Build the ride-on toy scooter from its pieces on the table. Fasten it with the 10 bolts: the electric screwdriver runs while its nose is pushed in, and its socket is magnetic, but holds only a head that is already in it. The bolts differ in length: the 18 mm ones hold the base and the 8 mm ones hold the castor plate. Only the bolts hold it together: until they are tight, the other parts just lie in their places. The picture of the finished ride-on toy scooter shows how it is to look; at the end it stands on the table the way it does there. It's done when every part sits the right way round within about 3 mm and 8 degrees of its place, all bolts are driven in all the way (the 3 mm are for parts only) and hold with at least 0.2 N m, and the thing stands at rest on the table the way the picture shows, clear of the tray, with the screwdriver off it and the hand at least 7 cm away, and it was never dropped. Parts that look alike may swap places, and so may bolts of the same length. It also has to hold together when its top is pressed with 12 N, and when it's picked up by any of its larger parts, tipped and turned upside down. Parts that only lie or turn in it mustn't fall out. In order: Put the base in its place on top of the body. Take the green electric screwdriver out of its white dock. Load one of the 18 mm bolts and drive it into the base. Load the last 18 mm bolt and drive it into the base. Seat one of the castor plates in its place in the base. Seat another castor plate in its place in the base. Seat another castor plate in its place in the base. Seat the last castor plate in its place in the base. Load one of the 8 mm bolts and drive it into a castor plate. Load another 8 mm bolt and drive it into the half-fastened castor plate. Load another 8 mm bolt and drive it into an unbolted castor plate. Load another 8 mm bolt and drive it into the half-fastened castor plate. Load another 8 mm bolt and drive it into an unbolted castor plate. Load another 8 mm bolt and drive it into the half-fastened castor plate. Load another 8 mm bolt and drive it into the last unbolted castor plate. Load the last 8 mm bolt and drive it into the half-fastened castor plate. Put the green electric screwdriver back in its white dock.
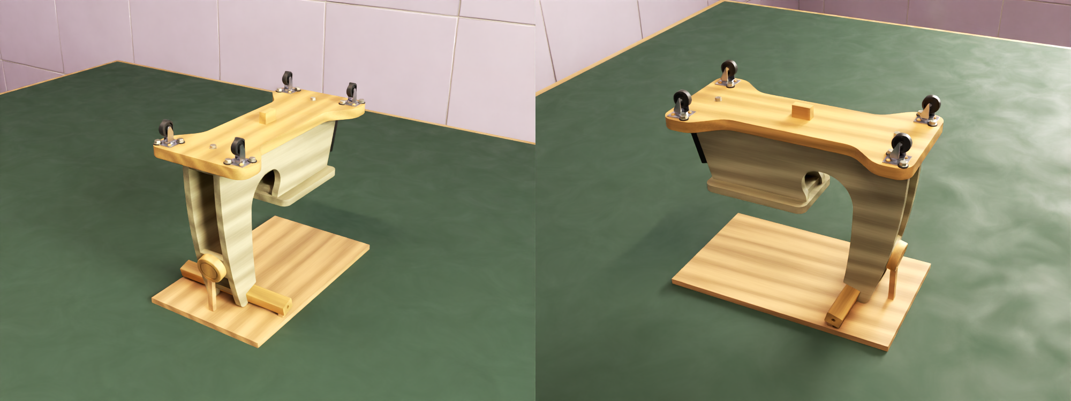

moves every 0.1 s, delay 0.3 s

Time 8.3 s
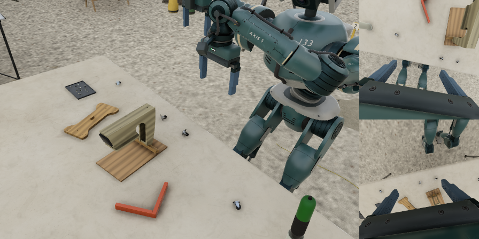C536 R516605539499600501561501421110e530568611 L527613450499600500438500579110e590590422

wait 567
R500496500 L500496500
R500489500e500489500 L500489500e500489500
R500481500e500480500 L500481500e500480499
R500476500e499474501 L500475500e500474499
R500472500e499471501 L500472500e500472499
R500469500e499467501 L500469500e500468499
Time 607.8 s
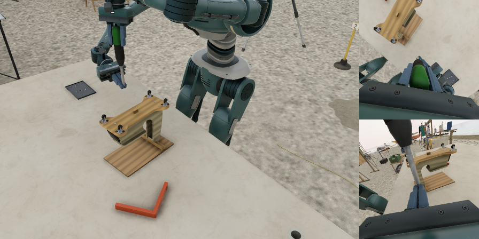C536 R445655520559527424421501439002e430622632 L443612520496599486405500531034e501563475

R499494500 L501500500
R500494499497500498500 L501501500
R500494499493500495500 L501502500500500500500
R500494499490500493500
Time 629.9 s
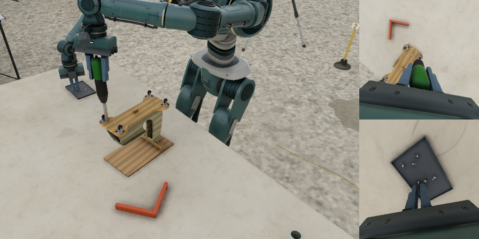C536 R374693575499600500595501532008e417596620 L438614458495599485405500531034e516568458

hold
L500505500
L501501500
L502499501500500501500
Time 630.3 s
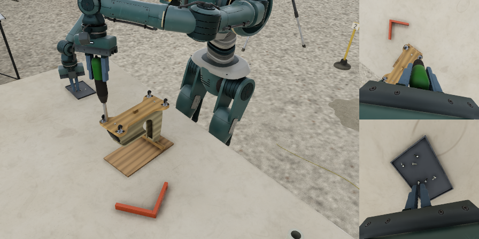C536 R374693575499600500595501532008e417596619 L438614458495599485405500531034e516570458

L506500503499500503500
L509502504498500506500
L511502505497500507500
L511502506496500507500
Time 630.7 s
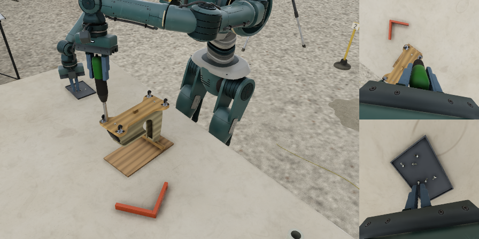C536 R374693575499600500595501532008e417596620 L439613458493598484405498531034e518569456

L512502507496500508500
L513503507496500509500
L513503507496500509500
L511504507496500508500
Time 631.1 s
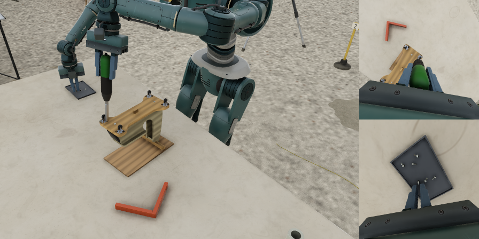C536 R374693575499600500595501532008e417596620 L443613460482596479406490531034e524570452

L510504506497501507500
L509503505497501506500
L508503504498500506500
L506502503499500504500
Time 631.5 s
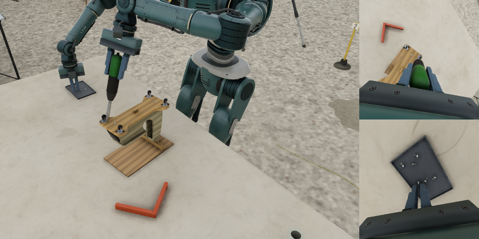C536 R374693575499600500595501532008e417596620 L448614463469591473408479532034e534571447

L503499501
L502497501
L503494501
L503492502
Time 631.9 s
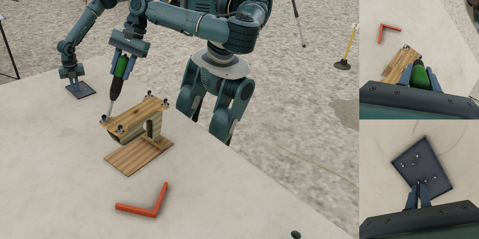C536 R374693575499600500595501532008e417596620 L451614464462587470410473534034e539573445

hold
hold
L500499500
hold
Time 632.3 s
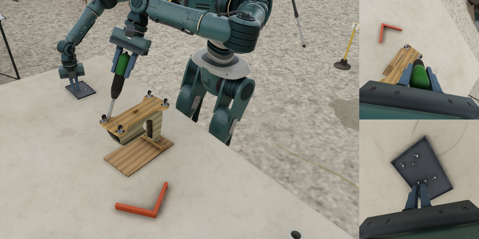C536 R374693575499600500595501532008e417596620 L452613465463588470410473534034e540572445

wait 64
R500501500
R500504500500501500500
R501506500
R501506500
R500505500
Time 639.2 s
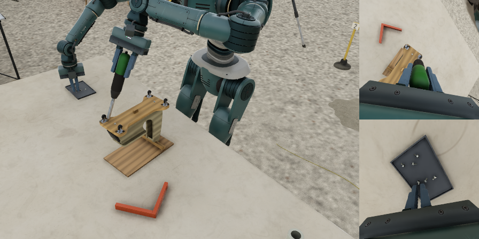C536 R374693575499600500595501532008e417596619 L452613465463588470410473534034e540572445

R500505500
R501506500
R500500500
hold
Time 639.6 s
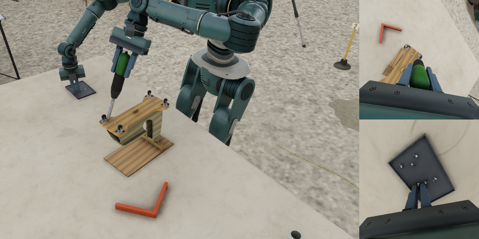C536 R374696575499600500595501531008e417598618 L452613465463588470410473534034e540572445

hold
hold
hold
hold
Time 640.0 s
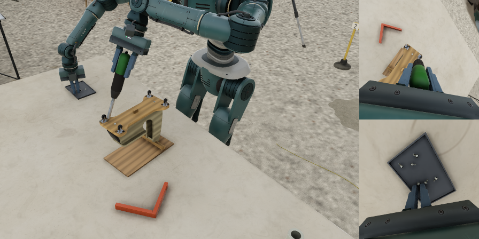C536 R374696574499600500595501531008e417598618 L452613465463588470410473534034e540572445

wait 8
R500501501500500500492
hold
hold
hold
hold
hold
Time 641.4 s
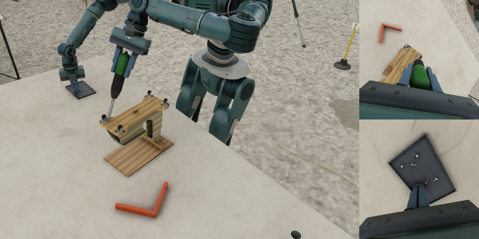C536 R374696575499600500595501531002e417598618 L452613465463588470410473534034e540572445

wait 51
R500500501 L499498500500500500500
R500495501 L497495499501500498500
R501489500499497499500 L492490497503500495500
R506483495495486497500 L485482493505500490500
R512481490491474495500 L482477494506500487500
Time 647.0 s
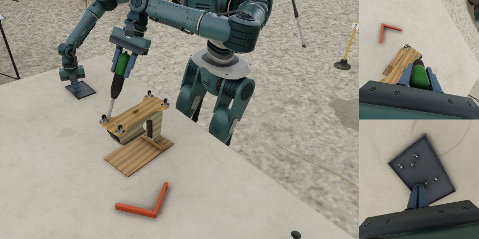C536 R374696575499600501595500531002e417597619 L452612464464589471409474533034e539572445

R520484485488466495500 L484478508506500489500
R526487481486462495500 L489485524504500492500
R530488479484460496500 L494494536502500495500
R531489478482460498500 L496502543502500496500
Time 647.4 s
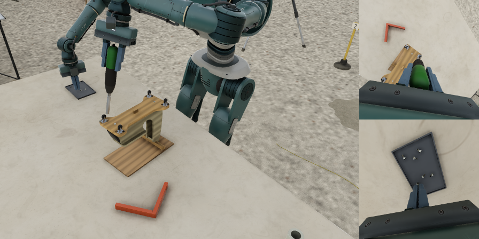C536 R378689572505600492584500555002e417595623 L446605463478595478406486532034e531568449

R530490479480461500500 L497506547502500497500
R530490480479462501500 L498506549502500497500
R529489480478463503500 L499506549502500497500
R529489479476464505500 L499506549502500496500
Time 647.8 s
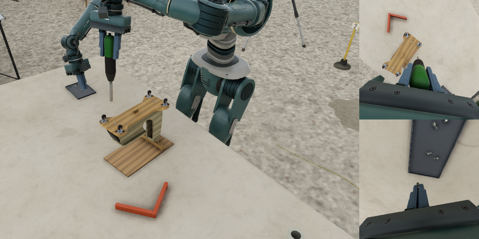C536 R390684562518595475540516590002e419595629 L444604479486597482405492531034e520565455

R529489479475465507500 L498507548502500496500
R529489479474466508500 L497507547502500497500
R529489480473467509500 L497505543501500498500e482490522
R530489481472468511500 L498504537501500498500
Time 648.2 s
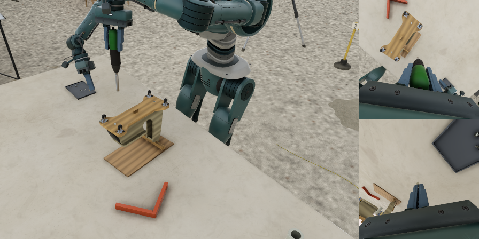C536 R404679552532584456482551584002e421599634 L444608502492598484405497531034e508565465

R530488481470470513500 L499505524501500498500e490494514
R529488480469472514500 L500506512
R529487479469474514500 L500503503
R529486478468475515500e505514499
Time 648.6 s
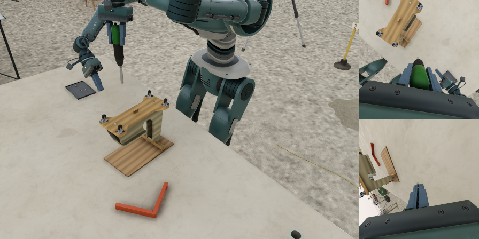C536 R417674543543569442440570540002e423604636 L443611518495599486405500531034e502562473

R528486478467477517500
R527486479466479518500
R528487480465481519500
R528488481465484519500
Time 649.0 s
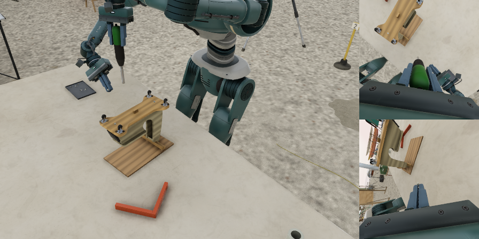C536 R429668534552552432420558483002e426611636 L443612518496599486405500531034e501563474

R526489481468487518500
R523491481473490515500
R516495483484494509500
R510499488
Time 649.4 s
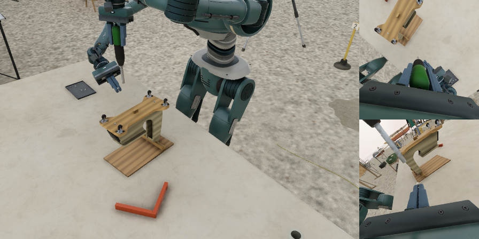C536 R439664527557534425418521447002e430619635 L443612518495599486405500531034e501563474

R504500494
R502500498
hold
hold
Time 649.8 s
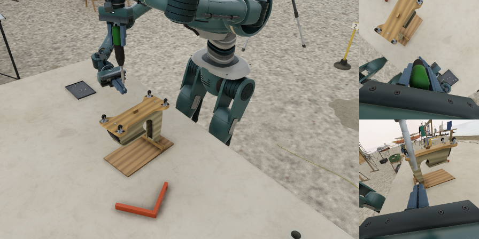C536 R445662520559526424421501439002e433625631 L443612518495599486405500531034e501563474

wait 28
R500497500
R500493498
R500490497
R501488496
R501488497
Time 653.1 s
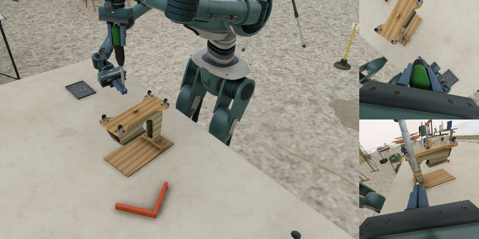C536 R445662520559526424421501439002e432625631 L443612518495599486405500531034e501563474

R501490498
R500494500
R500497501
hold
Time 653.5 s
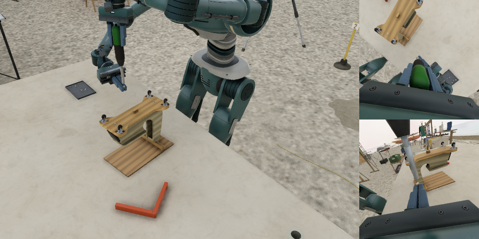C536 R445657519559526424421501439002e431623631 L443612518495599486405500531034e501563474

hold
hold
hold
hold
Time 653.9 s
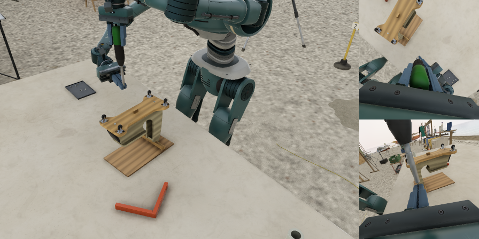C536 R445655519559526424421501439002e431623631 L443612518495599486405500531034e501563474

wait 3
R500498499
R500497499
R500496499
R500496500
R499496500
R499495500
R499494500
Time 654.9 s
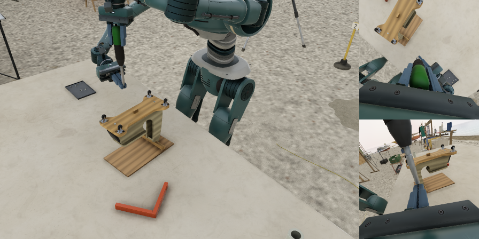C536 R445654518559526424421501439002e430622631 L443612518495599486405500531034e501563474

R500493500498500499500
R501493499495500496500
R501493499491500493500
R501495498489500492500 L500503501
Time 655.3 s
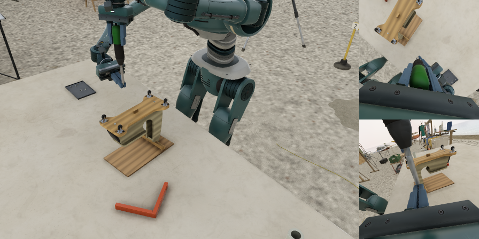C536 R445653519559527424421501439002e430622631 L443611518495599486405500531034e501562474

R501496498489500492500
R502497498489500492500
R501497499490500492500
R501498499
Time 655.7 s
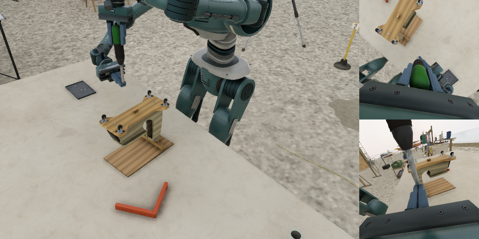C536 R445652518561515422421500439001e433626631 L443611518496599486405500531034e501562474

hold
R501501500
R500503500
R500502500
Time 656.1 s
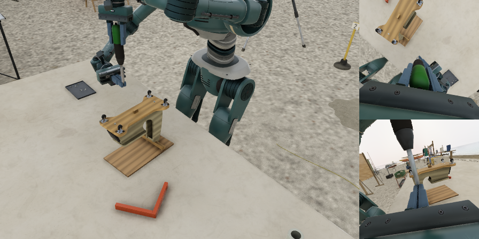C536 R445652518561500421421500439001e437632629 L443611518496599485405500531034e501562474

hold
hold
hold
hold
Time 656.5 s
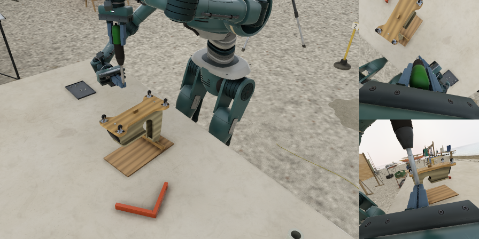C536 R445653518561500421421500439001e437632629 L443611518496599485405500531034e501562474

hold
hold
hold
hold
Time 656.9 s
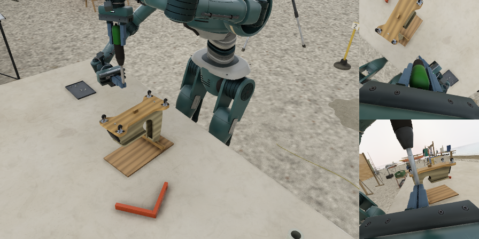C536 R445653518561500421421500439001e437632629 L443611518496599485405500531034e501562474

R500500500
R500504501
R501508501
R501512500
